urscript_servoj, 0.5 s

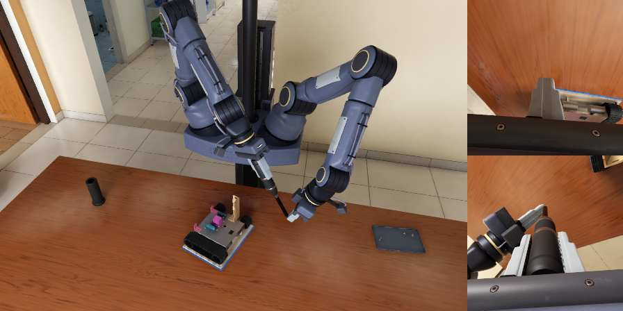R joints -44 38 -6 104 16 29 61, 391 139 241, 9 49 -87, -56 -69 -45, 32. L joints 30 38 13 106 -8 42 -113, 410 238 92, -7 -42 -91, 98 -17 0, 0. Torso joints 535. Base. Camera 1143 244 915, -76 -20 -62, -24 97 -1
servoj([-0.7702, 0.6563, -0.1082, 1.8184, 0.2760, 0.5062, 1.0690]) # right
rq_move(182) # right
servoj([0.5264, 0.6681, 0.2337, 1.8576, -0.1313, 0.7266, -1.9671]) # left
rq_move(255) # left
set_torso([0.535])
set_base([0.000, 0.000, 0.0000])

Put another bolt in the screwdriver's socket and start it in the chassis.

servoj([-0.7668, 0.6554, -0.1059, 1.8164, 0.2773, 0.5094, 1.0670]) # right
rq_move(255) # right
servoj([0.5279, 0.6675, 0.2346, 1.8586, -0.1300, 0.7256, -1.9680]) # left
set_base([0.000, 0.000, 0.0001])
